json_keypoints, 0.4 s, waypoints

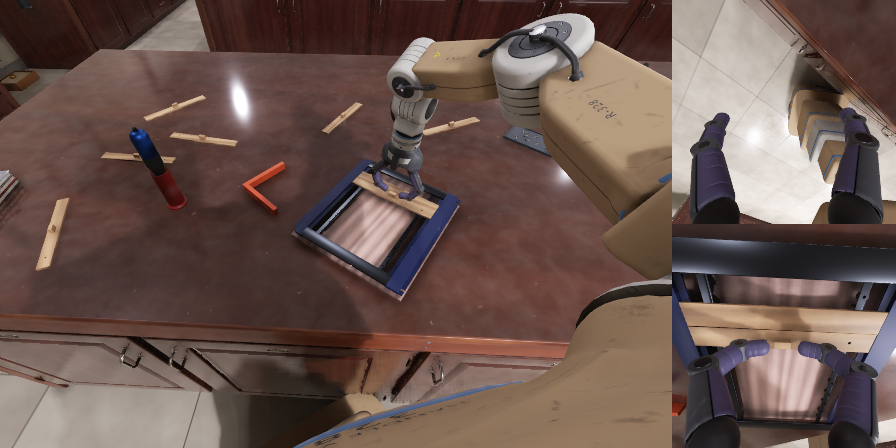R 493 -407 34, 0 3 -100, -89 -45 -1, 29, tips 0 -23 130, 0 23 131. L 413 372 259, 0 0 -100, 18 -98 0, 126, tips 0 75 146, 0 -74 147. Base. Head -28 50. Camera 95 -36 553, 56 -30 -77, -47 -88 0
{"right": {"points": [493.9, -411.4, 154.0, 515.5, -396.1, 34.4, 471.5, -418.3, 33.8], "thumb": [0.0, -23.5, 130.1], "index": [0.0, 22.5, 130.5]}, "left": {"points": [412.3, 371.5, 379.4, 425.9, 299.7, 259.4, 399.8, 443.4, 259.4], "thumb": [0.0, 74.5, 146.0], "index": [0.0, -74.1, 146.5]}, "base": [0.0, 0.0, 0.000], "head": [-0.488, 0.874]}

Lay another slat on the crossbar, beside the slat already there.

{"right": {"points": [493.7, -410.9, 193.4, 515.3, -395.6, 73.8, 471.2, -417.8, 73.1], "thumb": [0.0, -23.4, 130.1], "index": [0.0, 22.8, 130.7]}, "left": {"points": [412.2, 371.6, 379.3, 425.8, 299.9, 259.2, 399.7, 443.6, 259.3]}}
